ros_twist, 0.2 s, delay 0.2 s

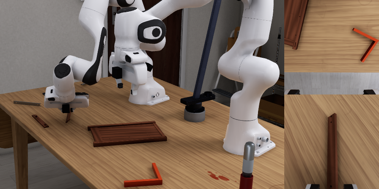R 522 -297 55, -28 -49 -82, -87 50 0, 30. L 519 210 293, 0 0 -100, 0 100 0, 80. Camera 1359 1529 774, -54 -78 -31, -83 56 2

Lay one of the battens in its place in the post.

right_twist: {linear: {x: 0.015, y: 0.026, z: -0.063}, angular: {x: -0.18, y: 0.13, z: -0.01}}
right_gripper: {position: 0.030}
left_twist: {linear: {x: 0.000, y: 0.000, z: 0.000}, angular: {x: 0.00, y: 0.00, z: 0.00}}
left_gripper: {position: 0.080}
